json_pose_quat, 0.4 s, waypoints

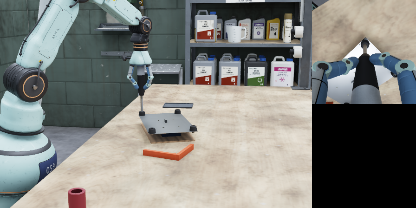R 285 387 927, -1 -1 -100, 82 57 -1, 24, tips 0 -18 145, 20 7 146, -16 12 146. Base. Camera 680 -1401 1244, -18 96 -21, 98 18 -1
{"arm": {"position": [0.285, 0.387, 0.927], "rotation": [0.000, -0.464, -0.886, 0.006], "gripper": 0.024, "thumb": [0.000, -0.018, 0.145], "index": [0.020, 0.007, 0.146], "middle": [-0.016, 0.012, 0.146]}, "base": [0.000, 0.000, 0.000]}

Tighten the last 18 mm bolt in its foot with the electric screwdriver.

{"arm": {"position": [0.285, 0.387, 0.932], "rotation": [0.006, -0.463, -0.886, 0.005], "gripper": 0.009, "thumb": [0.000, 0.008, 0.129], "index": [-0.016, -0.009, 0.119], "middle": [0.016, -0.010, 0.119]}}
